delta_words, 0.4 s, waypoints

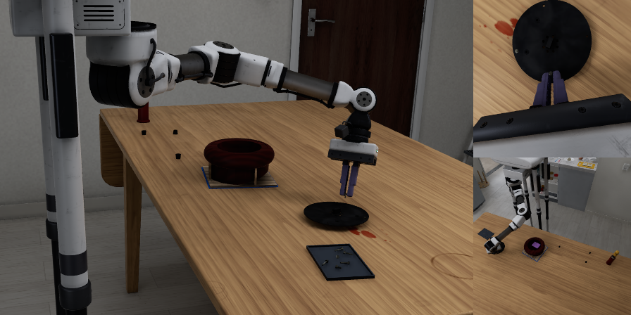R 283 537 1506, -15 92 -36, -92 0 38, 6. Base. Camera 1347, 1 29 96, 100 -3 0

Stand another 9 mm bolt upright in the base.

R right 1 down 18 away 17 tipnear 3 cw 1 tipleft 1 close 1 B500500500
